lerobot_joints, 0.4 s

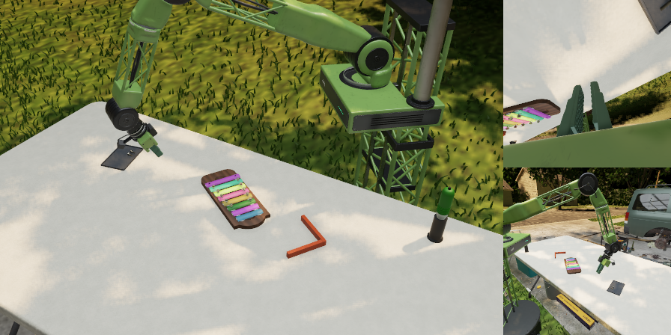R joints -4 62 97 -17 48 -2, 792 0 62, -42 -25 -87, 37 -93 8, 14. Torso joints 791. Base. Camera 732 1566 1123, -14 -80 -59, -99 17 1
{"j1.pos": -4.1, "j2.pos": 62.5, "j3.pos": 97.4, "j4.pos": -17.0, "j5.pos": 48.1, "j6.pos": -2.0, "grip.pos": 14, "t1.pos": 790.9, "forward.pos": 0.0, "left.pos": 0.0, "turn_left.pos": 0.0}

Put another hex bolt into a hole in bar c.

{"j1.pos": -0.2, "j2.pos": 65.6, "j3.pos": 88.0, "j4.pos": -8.9, "j5.pos": 61.0, "j6.pos": 1.9, "grip.pos": 14, "t1.pos": 790.9, "forward.pos": 0.0, "left.pos": 0.0, "turn_left.pos": 0.0}
